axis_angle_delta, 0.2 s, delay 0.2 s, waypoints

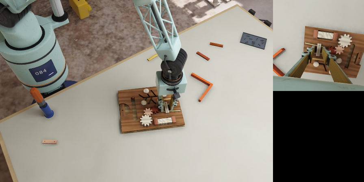R 661 437 50, 0 1 -100, -44 -90 -1, 36. Base. Camera 1094 -7 1103, -47 29 -83, 54 84 -1

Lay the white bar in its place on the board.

position: 0.0 0.2 0.2; rotation: -0.90 0.43 0.00 4.0
base: 0.0 0.0 0.0
